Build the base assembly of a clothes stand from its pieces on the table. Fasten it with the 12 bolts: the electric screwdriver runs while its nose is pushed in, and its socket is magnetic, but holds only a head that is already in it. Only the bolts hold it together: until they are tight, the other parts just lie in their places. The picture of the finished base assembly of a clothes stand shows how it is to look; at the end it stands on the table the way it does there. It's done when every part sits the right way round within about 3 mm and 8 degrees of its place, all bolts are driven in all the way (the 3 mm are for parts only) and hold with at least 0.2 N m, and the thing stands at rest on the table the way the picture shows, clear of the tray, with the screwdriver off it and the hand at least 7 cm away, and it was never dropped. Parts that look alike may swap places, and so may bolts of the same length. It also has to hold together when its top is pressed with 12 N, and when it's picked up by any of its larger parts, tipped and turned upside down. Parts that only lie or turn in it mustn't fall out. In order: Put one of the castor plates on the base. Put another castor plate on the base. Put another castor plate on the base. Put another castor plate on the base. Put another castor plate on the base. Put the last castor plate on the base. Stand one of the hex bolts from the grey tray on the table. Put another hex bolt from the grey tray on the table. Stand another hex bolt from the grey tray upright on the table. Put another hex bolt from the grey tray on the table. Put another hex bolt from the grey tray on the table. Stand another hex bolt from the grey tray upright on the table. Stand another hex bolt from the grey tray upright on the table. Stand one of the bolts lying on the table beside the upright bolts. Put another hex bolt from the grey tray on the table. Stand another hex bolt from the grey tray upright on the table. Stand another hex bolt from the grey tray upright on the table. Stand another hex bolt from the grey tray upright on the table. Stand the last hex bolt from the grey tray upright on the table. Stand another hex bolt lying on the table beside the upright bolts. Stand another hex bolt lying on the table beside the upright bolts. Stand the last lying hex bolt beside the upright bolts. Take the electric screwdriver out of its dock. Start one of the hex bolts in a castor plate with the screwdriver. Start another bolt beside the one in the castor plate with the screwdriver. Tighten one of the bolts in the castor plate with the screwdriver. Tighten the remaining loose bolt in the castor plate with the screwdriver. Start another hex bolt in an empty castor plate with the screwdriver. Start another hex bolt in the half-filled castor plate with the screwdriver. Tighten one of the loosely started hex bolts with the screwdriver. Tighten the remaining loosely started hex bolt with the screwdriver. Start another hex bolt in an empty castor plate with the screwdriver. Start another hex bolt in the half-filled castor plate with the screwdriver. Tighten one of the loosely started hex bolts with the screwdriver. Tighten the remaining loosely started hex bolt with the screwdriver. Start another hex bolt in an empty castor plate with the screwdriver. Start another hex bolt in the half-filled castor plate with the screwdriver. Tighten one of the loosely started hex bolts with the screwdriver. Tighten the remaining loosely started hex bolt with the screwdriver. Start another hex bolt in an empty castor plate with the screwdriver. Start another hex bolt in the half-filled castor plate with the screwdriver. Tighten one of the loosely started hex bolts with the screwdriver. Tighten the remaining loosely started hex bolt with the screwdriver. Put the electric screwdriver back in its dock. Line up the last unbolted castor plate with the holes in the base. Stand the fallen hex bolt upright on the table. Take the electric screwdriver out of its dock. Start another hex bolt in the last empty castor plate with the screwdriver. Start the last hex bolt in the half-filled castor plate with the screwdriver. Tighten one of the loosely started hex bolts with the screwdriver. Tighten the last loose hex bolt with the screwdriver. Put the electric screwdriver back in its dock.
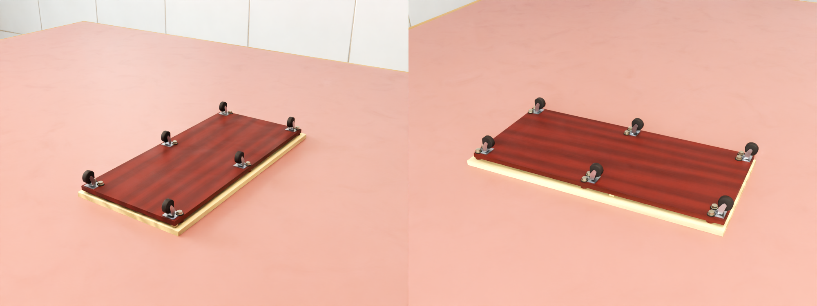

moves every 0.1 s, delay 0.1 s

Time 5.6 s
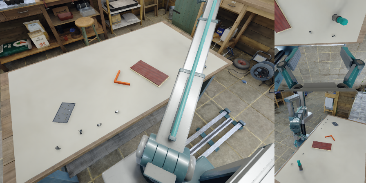C552 R611610477500600499584501554096e602560455

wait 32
R500497500
R500491500
R500483500
R500475500
R500467500e500467500
R500461500e500459500
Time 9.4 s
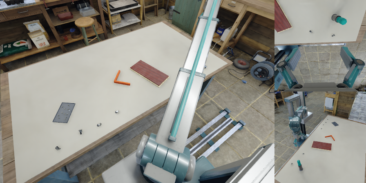C552 R611606477500600499584501554096e602557455

R500456500e500454499
R500455500e500452499
R500456500e500452499
R500458500e500454499
R500462500e499458499
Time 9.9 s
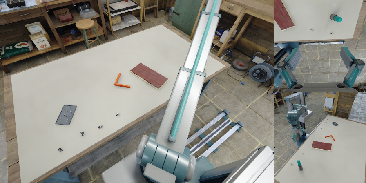C553 R611599479500600499584501555096e602551457

R500468500e499463499
R500476500e499471499
R500485500e499480499
hold
hold
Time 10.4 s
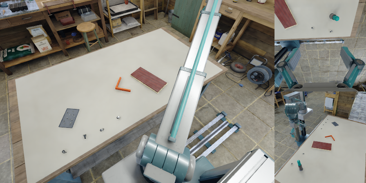C553 R612600476500600499584501554096e602552455

hold
hold
hold
hold
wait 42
R502507500
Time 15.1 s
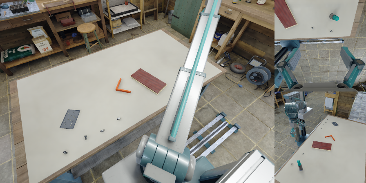C552 R611602479500600499584501554096e602553457

R504516500499498500500
R507530499498497499500
R510541499498495498500
R513551498498494498500
R515559498498493498460
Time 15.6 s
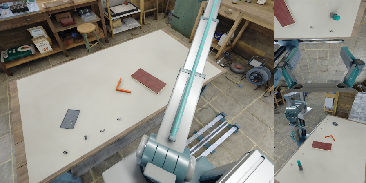C552 R613611478501600497582501557096e603559457

R516562498497492498460
R516564499497491498460
R515563499498490498460
R515564499498490498460
R514564498499490498460
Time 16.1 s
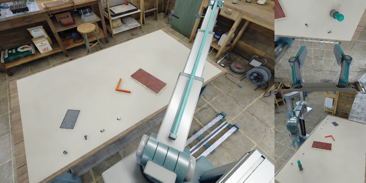C552 R620635478504600494575501566061e607581458

R514565497498490498500
R514565497498490498500
R516565497497489497500
R516565497497489496500
R516564498497489495500
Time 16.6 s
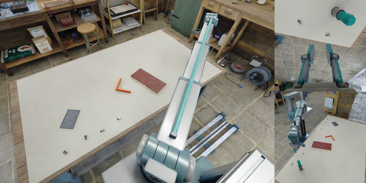C552 R625661477508599492565501576028e610604458

R516564499496490494500
R516564500495490493500
R516565501494491492500
R515564500494491491500
R514560499495492491500
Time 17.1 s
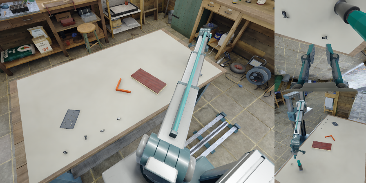C552 R632686476517598487554502584028e611627460

R513555499495493491500
R511547499496495493500
R510539500497496494500
R507529499498497496500
R504517500499498497500
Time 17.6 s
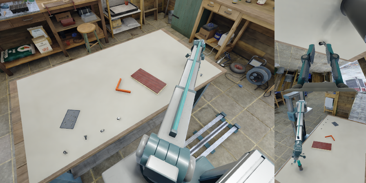C552 R637706476528594483547502588028e610648463

hold
hold
hold
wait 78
R500500499503505500500
R501501499507511499500
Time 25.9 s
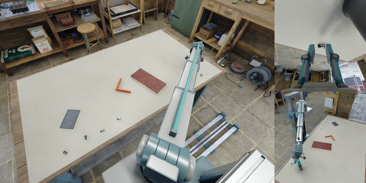C552 R637709476530594483546501589028e610652463

R502501498511519498500
R503501498514525498500
R504501497518531498500
R505500497520535499500
R505500497522538500500
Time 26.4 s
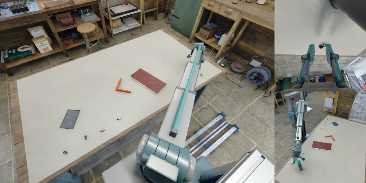C552 R638710475529595490569486571028e611652459

R505500497522540501500
R505501498523541502500
R504501497522541502500
R504501497522541504500
R504501497522541505500
